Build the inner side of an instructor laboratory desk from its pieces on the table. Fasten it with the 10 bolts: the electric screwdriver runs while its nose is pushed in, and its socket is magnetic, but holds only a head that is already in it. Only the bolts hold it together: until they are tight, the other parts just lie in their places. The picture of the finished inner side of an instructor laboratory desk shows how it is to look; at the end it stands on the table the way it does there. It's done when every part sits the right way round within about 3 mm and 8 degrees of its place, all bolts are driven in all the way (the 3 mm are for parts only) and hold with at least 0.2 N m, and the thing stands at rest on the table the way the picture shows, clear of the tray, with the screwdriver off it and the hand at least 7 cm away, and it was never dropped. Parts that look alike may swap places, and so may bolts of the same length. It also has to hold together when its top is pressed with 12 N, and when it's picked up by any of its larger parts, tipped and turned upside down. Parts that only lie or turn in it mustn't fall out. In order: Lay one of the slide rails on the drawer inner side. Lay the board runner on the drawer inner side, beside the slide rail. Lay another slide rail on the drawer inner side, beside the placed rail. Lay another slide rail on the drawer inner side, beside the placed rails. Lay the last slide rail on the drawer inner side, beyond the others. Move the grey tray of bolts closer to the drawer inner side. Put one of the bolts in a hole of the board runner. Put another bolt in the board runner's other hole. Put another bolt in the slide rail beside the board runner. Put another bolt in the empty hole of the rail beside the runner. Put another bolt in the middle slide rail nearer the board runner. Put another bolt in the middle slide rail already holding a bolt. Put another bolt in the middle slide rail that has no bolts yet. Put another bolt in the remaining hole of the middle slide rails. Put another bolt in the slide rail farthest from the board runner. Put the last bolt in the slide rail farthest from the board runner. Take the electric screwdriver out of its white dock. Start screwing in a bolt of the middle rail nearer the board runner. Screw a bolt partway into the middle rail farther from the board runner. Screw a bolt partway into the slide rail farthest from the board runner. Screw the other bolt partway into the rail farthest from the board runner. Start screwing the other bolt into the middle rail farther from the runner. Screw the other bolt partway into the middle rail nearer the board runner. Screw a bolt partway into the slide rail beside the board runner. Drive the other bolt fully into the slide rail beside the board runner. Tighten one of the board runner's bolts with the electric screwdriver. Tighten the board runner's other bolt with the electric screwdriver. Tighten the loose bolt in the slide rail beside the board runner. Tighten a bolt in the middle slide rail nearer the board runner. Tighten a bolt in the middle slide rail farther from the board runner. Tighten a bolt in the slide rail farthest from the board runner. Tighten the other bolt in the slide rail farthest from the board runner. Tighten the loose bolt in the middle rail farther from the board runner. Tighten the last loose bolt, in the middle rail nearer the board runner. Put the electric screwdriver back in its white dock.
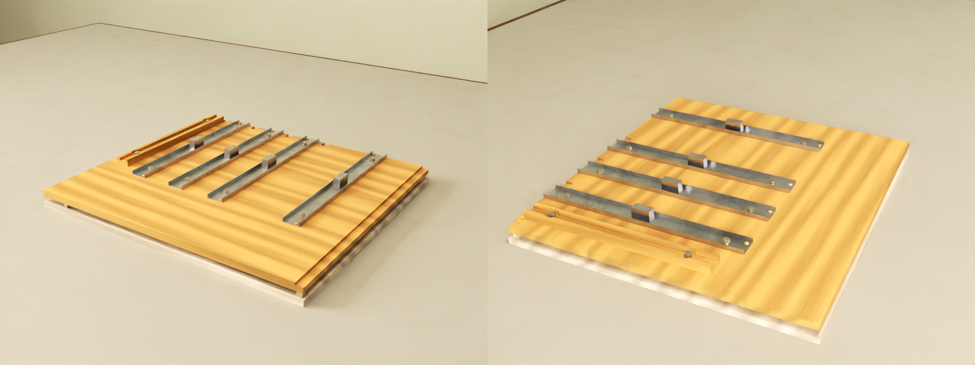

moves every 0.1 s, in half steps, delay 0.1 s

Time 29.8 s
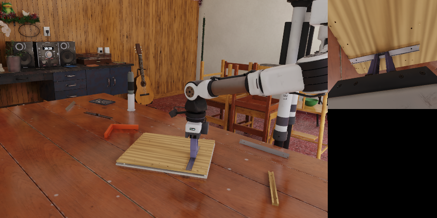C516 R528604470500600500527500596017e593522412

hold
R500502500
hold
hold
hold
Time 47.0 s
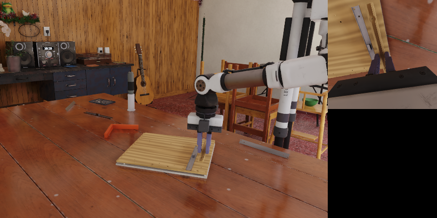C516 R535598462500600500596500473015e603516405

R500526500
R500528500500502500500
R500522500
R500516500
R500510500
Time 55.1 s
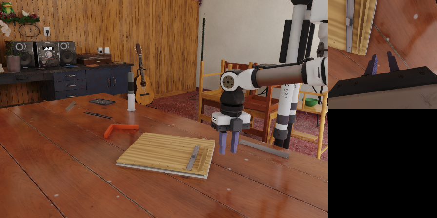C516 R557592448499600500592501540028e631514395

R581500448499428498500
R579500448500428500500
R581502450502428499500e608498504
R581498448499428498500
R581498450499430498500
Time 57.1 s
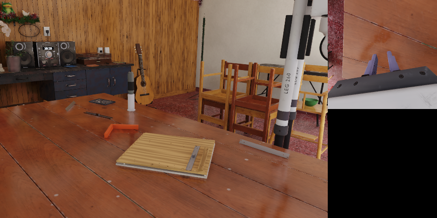C516 R640591393500600500401500512032e721511431

R580496450499428498500e524498536
R580500450499428498500
R579498448500428500507
R579498448500430500500e514502525
R581498450500430500500
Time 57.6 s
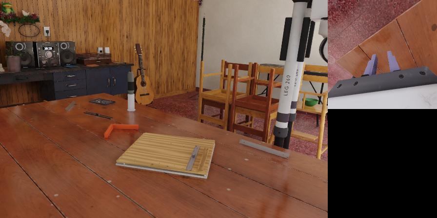C516 R661590379500600500414500448029e727512439

R580498450499428498500
R580498450499428498500e505502509
R581496448499430498500
R581496448500430500500
R579494448498428501500e499502496
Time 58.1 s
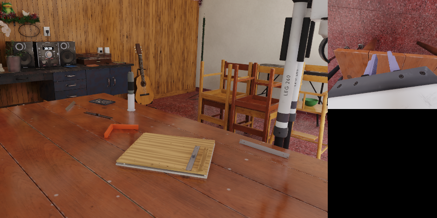C516 R682589365500600500463501407029e728513441

R578498451500428500500
R578498451499428498500
R580498450499430498500e491502482
R580500452499430498500
R575498454500434500500
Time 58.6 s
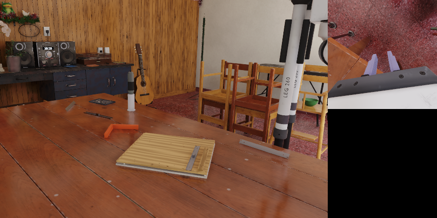C516 R702589352500600501527501404029e725514437

R565498458498442501500e484502476
R555500464497452499500
R545500472499462498500
R530502482499474498500
R514500491499488498500
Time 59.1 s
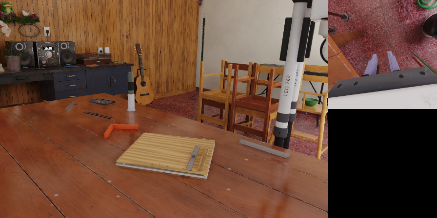C516 R716588343500600500565501424029e722515432

hold
R500500500500500500500
hold
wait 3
B499498500
B498495500
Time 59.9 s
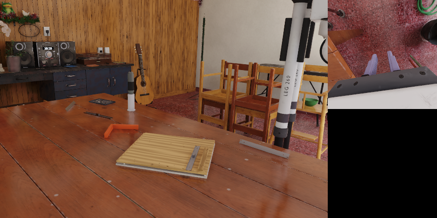C516 R718588342500600500569500428029e721515431

B497492500
B497490500
B496487500
B495485500
B494482500
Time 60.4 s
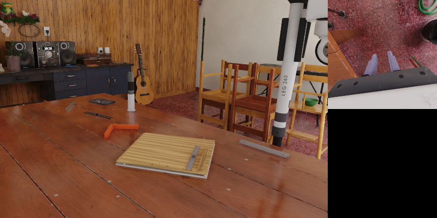C516 R715588346500600500569500428029e717515436

B493480500
B492478500
B492476500
B491473500
B490471500
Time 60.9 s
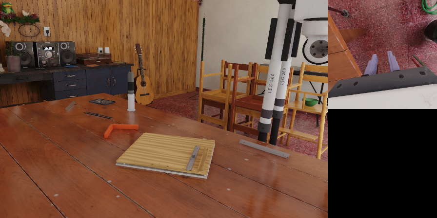C516 R707588355500600500569500428029e709515446

B490469500
B489467500
R500500500 B488465500
B488464500
B487462500
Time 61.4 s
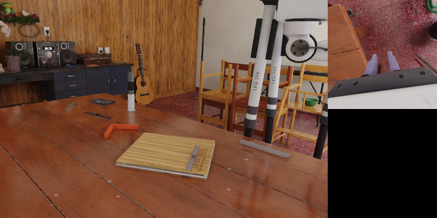C516 R696588369500600500569500428029e698515460

B487461500
B486459500
B486458500
B485456501
B485455501
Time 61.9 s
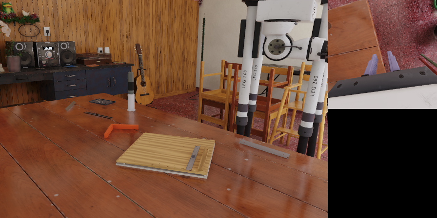C516 R681588386500600500569500428029e683515478

B484454500
B484454500
B484454500
B484453500
B484452500
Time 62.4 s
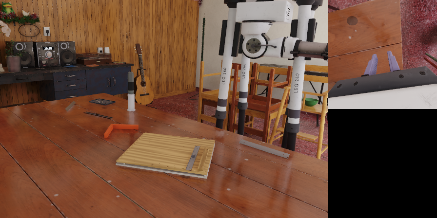C516 R666588406500600500569500428029e667515498

B484452500
B484452500
B484452500
B484452500
B484453500
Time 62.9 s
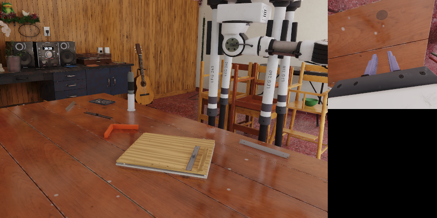C516 R649588427500600500569500428029e650515518

B484453500
B484454500
B484455500
B485456500
B486456500
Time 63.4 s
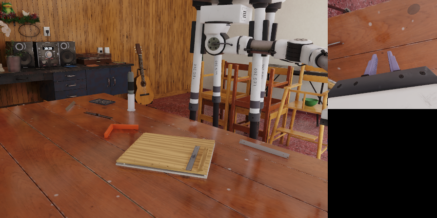C516 R632588447500600500569500428029e634515538

B486457500
B486459500
B486461500
B487462500
B488463500
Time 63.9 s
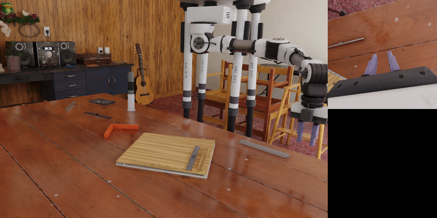C516 R618588464500600500569500428029e620515555

B489465500
B489467500
B489469501
B490471501
B491474500
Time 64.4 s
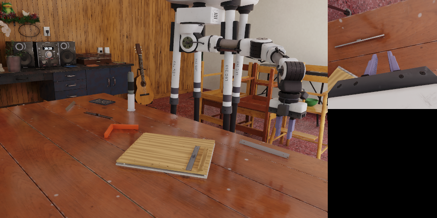C516 R606588478500600500569500428029e608515569

B492476499
B492478500
B493480500
B494482500
B495485500
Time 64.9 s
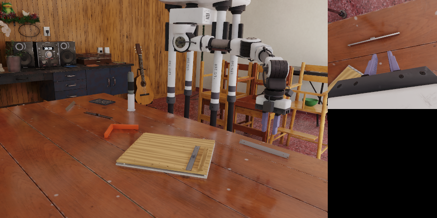C516 R598588488500600500569500428029e601515578

B496487500
B497490500
B498493500
B498495500
hold
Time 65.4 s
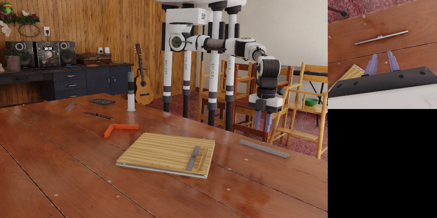C516 R594588493500600500569500428029e597515582

hold
hold
hold
hold
hold
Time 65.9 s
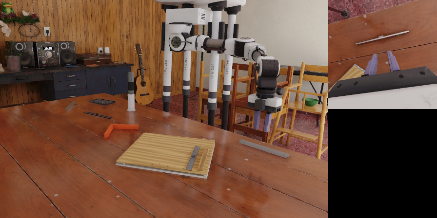C516 R594588493500600500569500428029e597515582

hold
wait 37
R500500500500500500504
R507510508
R520528518
R532544528
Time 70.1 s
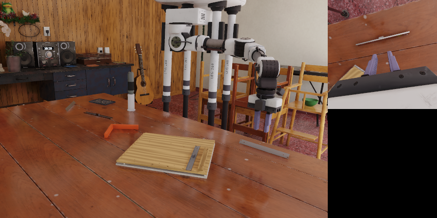C516 R596591495500600500569500428029e598517584

R539554534500500500505
R536560533
R527562526500500500497e506526517
R516554513
R508542505
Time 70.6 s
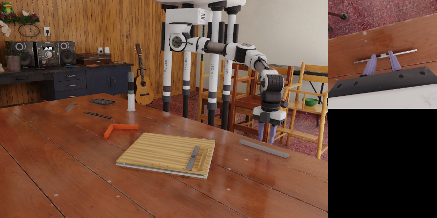C516 R604605501500600500569500428033e601524589

R500528500
R497512497
R494500496
R493498494
R493496494
